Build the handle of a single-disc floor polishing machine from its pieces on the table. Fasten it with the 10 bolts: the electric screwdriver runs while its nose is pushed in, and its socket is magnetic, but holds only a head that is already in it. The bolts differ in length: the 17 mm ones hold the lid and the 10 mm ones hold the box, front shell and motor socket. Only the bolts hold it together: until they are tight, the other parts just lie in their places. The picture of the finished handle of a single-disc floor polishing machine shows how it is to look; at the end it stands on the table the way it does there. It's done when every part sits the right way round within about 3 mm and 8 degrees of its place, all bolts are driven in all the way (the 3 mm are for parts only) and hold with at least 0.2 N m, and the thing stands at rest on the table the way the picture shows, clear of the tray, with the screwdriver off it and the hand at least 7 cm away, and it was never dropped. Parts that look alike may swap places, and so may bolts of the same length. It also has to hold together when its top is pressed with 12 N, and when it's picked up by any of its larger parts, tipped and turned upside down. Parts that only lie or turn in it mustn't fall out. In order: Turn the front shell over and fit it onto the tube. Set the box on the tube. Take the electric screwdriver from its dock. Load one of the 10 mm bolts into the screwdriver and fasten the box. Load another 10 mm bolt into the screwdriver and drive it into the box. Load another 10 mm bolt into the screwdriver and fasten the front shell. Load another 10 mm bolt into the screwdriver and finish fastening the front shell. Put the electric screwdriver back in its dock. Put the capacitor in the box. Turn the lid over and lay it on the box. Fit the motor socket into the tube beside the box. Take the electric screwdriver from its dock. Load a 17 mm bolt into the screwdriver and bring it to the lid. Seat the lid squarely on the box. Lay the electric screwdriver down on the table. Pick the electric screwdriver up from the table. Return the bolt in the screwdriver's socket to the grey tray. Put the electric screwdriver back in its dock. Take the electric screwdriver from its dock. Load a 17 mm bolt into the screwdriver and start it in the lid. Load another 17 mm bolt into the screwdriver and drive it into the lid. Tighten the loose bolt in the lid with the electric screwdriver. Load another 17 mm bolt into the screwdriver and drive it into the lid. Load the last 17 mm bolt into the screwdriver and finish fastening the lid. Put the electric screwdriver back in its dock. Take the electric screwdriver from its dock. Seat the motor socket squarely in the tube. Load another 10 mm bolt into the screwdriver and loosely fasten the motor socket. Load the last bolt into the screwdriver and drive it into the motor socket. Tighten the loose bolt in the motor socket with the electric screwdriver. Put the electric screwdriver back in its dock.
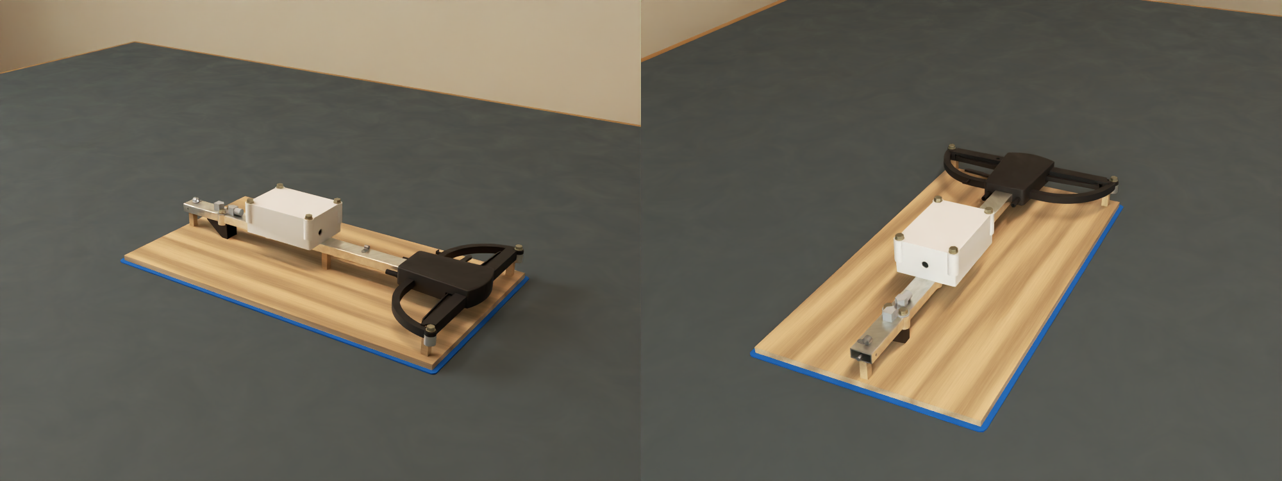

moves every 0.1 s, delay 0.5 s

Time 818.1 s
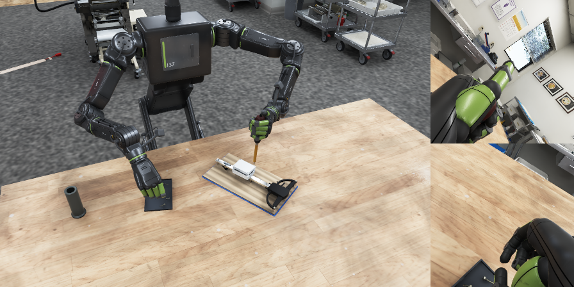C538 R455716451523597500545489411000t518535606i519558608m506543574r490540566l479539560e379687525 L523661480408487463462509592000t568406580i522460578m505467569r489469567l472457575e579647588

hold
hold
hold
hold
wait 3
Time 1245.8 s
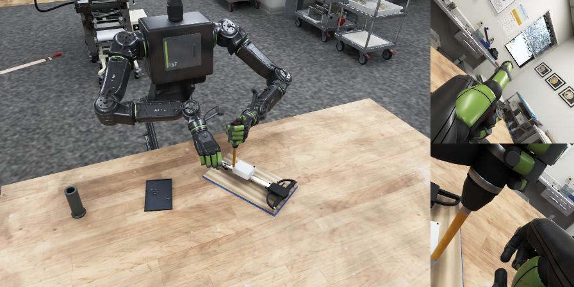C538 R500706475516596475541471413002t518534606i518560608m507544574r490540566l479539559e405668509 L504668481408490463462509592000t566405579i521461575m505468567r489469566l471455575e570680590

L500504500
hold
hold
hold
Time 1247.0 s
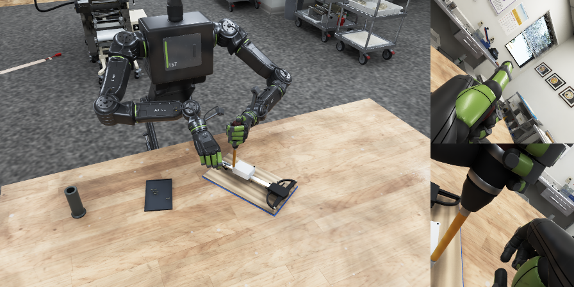C538 R501706475516596475541471413002t518534606i518560608m507544574r490540566l479539559e405668509 L504668481408490463462509592000t566405579i521461575m505468567r489469566l471455575e570680590

L500504501
hold
hold
hold
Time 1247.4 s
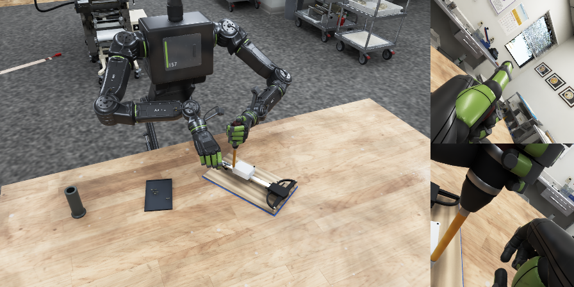C538 R501706475516596475541471413002t518534606i518560608m507544574r490540566l479539559e405668509 L504668481408490463462509592000t566405579i521461575m505468567r489469566l471455575e570680590

hold
hold
hold
hold
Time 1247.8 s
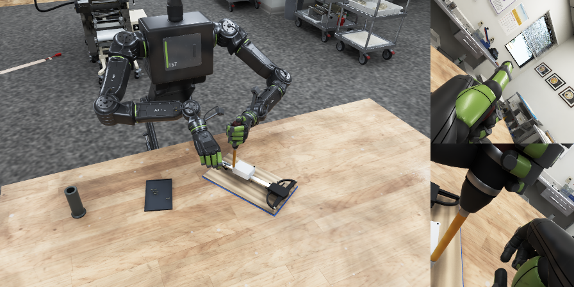C538 R501706475516596475541471413002t518534606i518560608m507544574r490540566l479539559e405668509 L504668481408490463462509592000t566405579i521461575m505468567r489469566l471455575e570680590

L501504500
Ll500501498
hold
hold
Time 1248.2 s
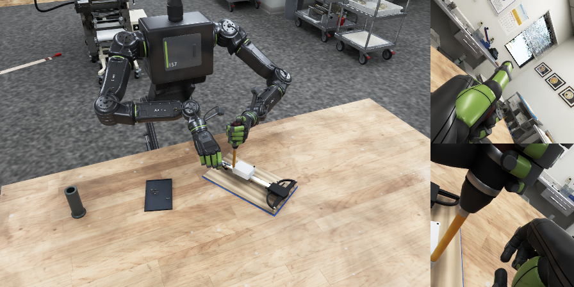C538 R501706475516596475541471413002t518534606i518560608m507544574r490540566l479539559e405668509 L504668481408490463462509592000t566405579i521461575m505468567r489469566l471455575e570680590

Lm500498495
hold
hold
hold
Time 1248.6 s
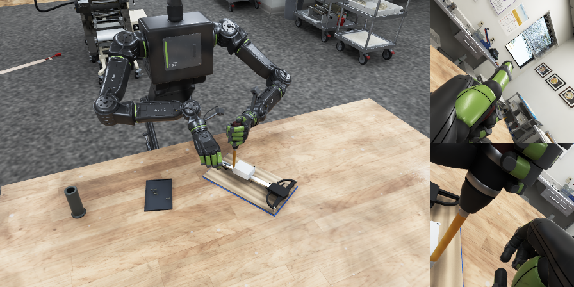C538 R500706475516596475541471413002t518534606i518560608m507544574r490540566l479539559e405668509 L504669481408490463462509592000t566406579i521461575m505468567r489469566l471456575e570680590

L500503501
L500492501
L500479501
L500479501
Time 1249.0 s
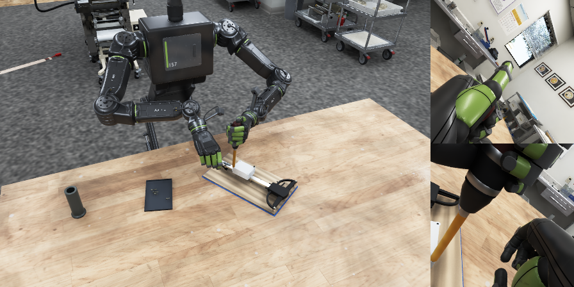C538 R500706475516596475541471413002t518534606i518560608m507544574r490540566l479539559e405668509 L504669481408490463462509592000t566406579i521461575m505468567r489469566l471456575e570680590

L499486502i500500496r499498495
hold
hold
hold
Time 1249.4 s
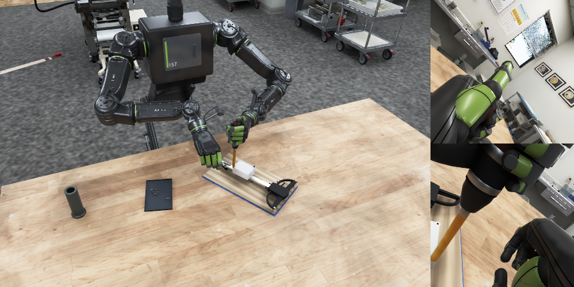C538 R501707475516596475541471413002t518534606i518560608m507544574r490540566l479539559e405668509 L504667481408490463462508592000t566406579i521461575m505468566r489469566l471456575e571679589

L501499501
L508499501
L517500501499500499500
L527500501
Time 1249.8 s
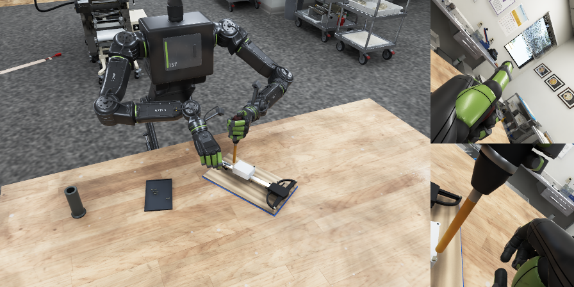C538 R501706475516596475541471413002t518534606i518560608m507544574r490540566l479539559e405668509 L504662481408489463462509592000t566406579i521461575m505468566r489469565l471456575e571678589

L534501501499500499500
L534501502499500498500
L526502502e510480504
L514503501
L504503500
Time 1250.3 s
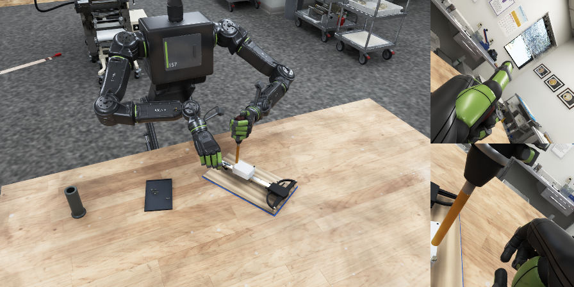C538 R501706475516596475541471413002t518534606i518560608m507544574r490540566l479539559e405668509 L509663481408489463462510592000t566406579i521461575m505468566r489469565l471456575e575673591

L499502501
L498500501
hold
hold
